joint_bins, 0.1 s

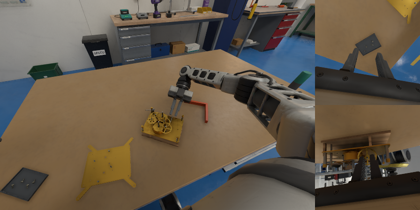R joints 63 45 -77 56 123 -104 51, 418 -259 64, -53 61 -59, -70 -71 -11, 13. L joints 78 63 -67 107 88 -103 -38, 420 301 196, 0 0 -100, -99 -15 0, 42. Torso joints 374. Base. Head -25 45. Camera 114 -34 489, 64 -30 -71, -42 -91 0

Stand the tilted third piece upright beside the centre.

128 129 124 130 130 131 128 53 128 128 128 128 128 128 128 98 128 128 128 128 128 128
